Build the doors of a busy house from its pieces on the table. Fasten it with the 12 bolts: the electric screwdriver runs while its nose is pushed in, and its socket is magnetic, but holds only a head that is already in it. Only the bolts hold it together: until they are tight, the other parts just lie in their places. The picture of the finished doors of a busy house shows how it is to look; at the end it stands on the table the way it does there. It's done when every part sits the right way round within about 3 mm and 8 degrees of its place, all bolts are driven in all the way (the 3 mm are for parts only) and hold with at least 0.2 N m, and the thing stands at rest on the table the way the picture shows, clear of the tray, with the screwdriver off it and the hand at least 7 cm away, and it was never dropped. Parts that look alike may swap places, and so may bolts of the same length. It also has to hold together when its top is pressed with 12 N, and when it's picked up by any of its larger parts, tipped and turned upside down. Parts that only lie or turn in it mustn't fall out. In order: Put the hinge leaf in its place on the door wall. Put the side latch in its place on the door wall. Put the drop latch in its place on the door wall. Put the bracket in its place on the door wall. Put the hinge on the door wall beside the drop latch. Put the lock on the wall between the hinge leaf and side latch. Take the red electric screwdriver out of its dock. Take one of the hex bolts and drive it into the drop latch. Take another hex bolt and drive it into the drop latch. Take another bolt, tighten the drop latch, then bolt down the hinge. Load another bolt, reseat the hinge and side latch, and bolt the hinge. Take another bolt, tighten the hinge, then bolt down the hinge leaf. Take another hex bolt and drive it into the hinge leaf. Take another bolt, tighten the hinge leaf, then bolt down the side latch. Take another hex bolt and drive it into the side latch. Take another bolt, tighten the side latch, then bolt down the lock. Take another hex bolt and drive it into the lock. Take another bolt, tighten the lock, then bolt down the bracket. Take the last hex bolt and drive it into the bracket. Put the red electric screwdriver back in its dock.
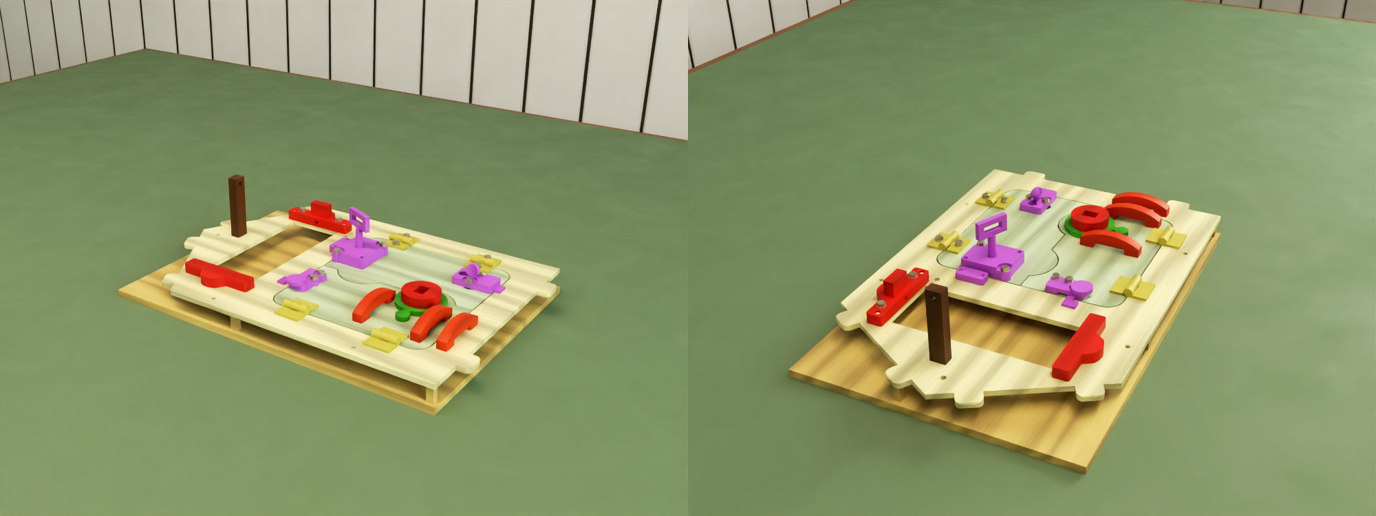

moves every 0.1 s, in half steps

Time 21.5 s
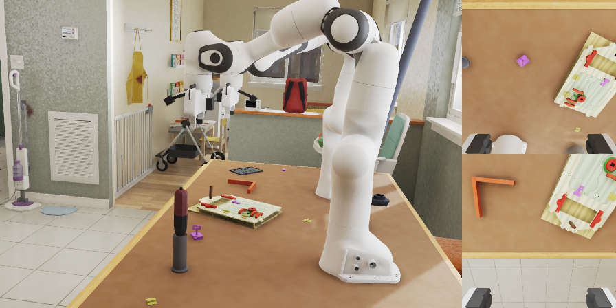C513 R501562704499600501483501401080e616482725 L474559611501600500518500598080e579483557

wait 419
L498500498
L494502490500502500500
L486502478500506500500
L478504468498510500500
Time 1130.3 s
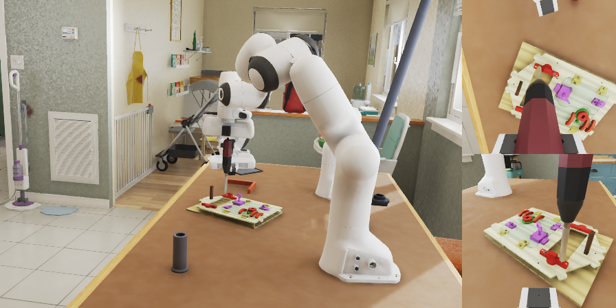C513 R511621713510523403401503490000e569510766 L500591687500600501598501481035e537505578

R572532478528520500500 L500506498
R546532446532522500500 L502506498
R518528426530520500500 L502508498
R500522424524518502500 L500506498
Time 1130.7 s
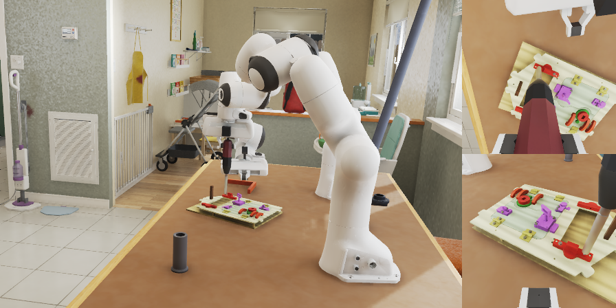C513 R519627704496541409400503505000e574500755 L501592687499600501598501481035e537505578

R492518432518516502500 L500506498
R490516442516514502500 L500506496
R490518454510510500500
R490516460504504500500
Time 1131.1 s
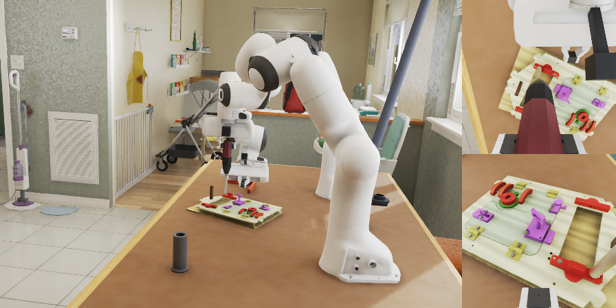C513 R517632690486550415401501516000e571500749 L500592687500600501598501481035e537505577

R492516470
R496518478 L500508500
R496518488
R498514494
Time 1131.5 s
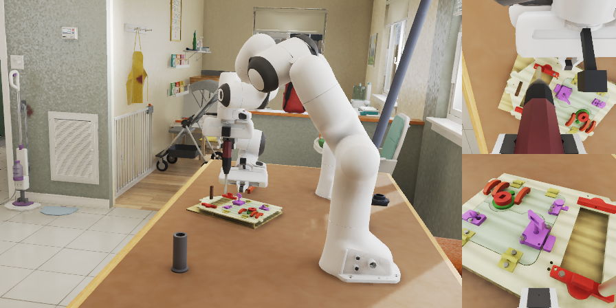C513 R516636686486551415401500516000e567503749 L500592687500600501598500481035e536505578

R500510496 L500506496
R498508496
R496506496 L502506496
R498506498
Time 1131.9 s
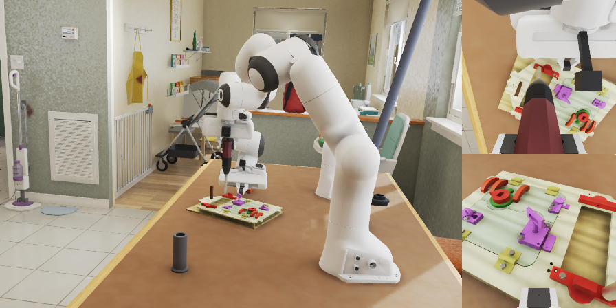C513 R516637685486551415401500516000e565505750 L500592687500600501598501481035e536505577

R500508498 L504506498
R500508500 L502506500
R498508500
R500506500
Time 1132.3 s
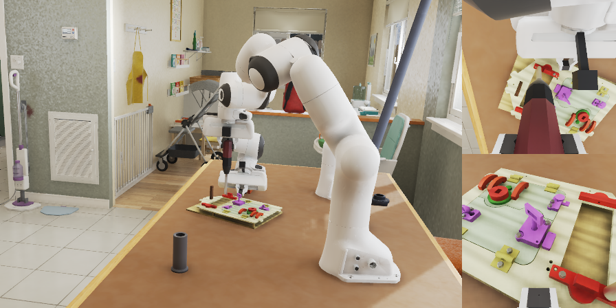C513 R515639685486551415401500516000e563507750 L501592687499600501598501481035e537505578

R502506500
L500506498
hold
R500502500
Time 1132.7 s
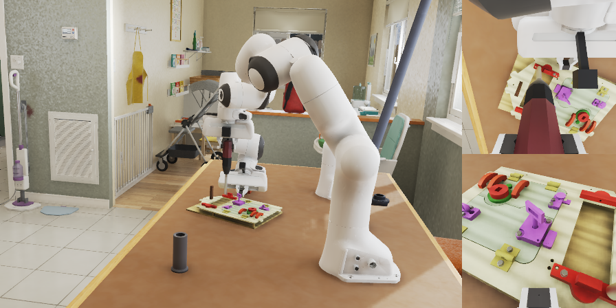C513 R516640685486551415401500516000e563507751 L501592687499600501598501481035e536505578

hold
L502506498
R500500500
R500502500
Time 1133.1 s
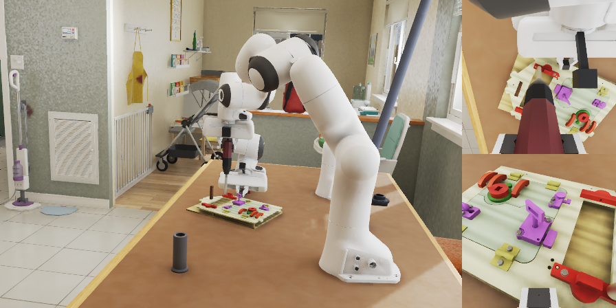C513 R516640685486551415401500516000e563508751 L501592687499600501598501481035e537505578

hold
L500508498
R500502500
R500504500
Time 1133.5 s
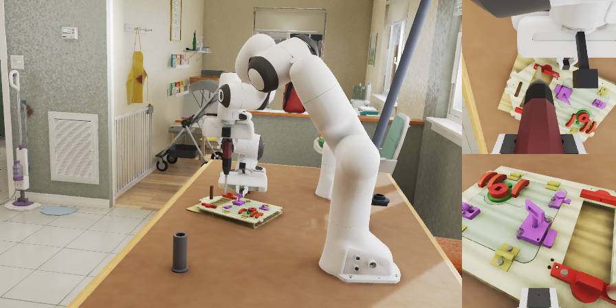C513 R516640685486551415401500516000e563508751 L500592687500600501598501481035e536505578

R500506500
hold
hold
R502508500
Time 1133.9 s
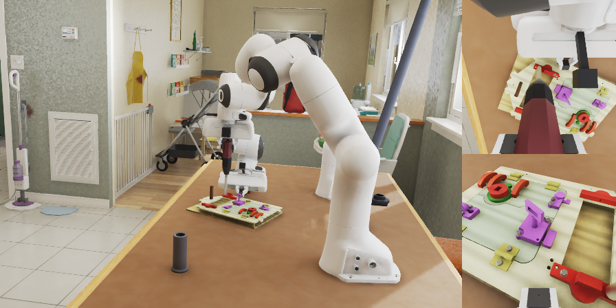C513 R516640685486550415401500516000e562508751 L500593687500600501598501481035e536505578

L500506498
L498506498
hold
L500506498
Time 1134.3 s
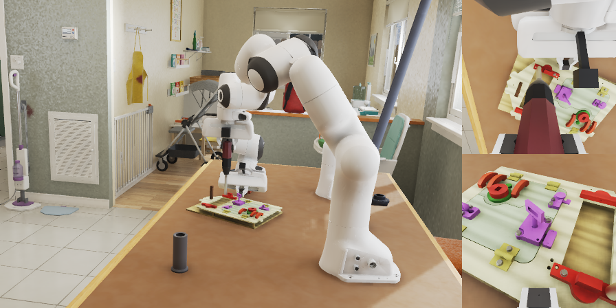C513 R516640685486550415401500516000e562508751 L500593687500600501598500481035e536506578

hold
hold
hold
hold
